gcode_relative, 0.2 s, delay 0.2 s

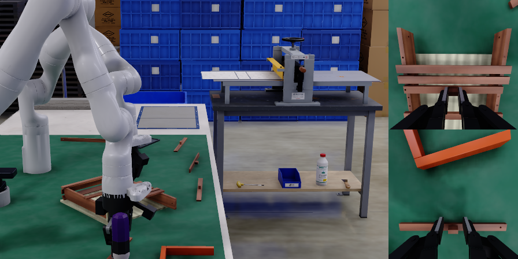R 427 -373 32, 0 0 -100, -29 -96 0, 36. L 417 -58 77, 1 0 -100, -74 -68 0, 17. Camera 585 -1731 669, 2 97 -24, 100 -2 0

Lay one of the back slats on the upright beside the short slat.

T1 G91 G1 X-3.3 Y1.8 Z-0.1
T2 G91 G1 X0.0 Y0.0 Z0.0 A0.0 B0.0 C0.0 S12.0
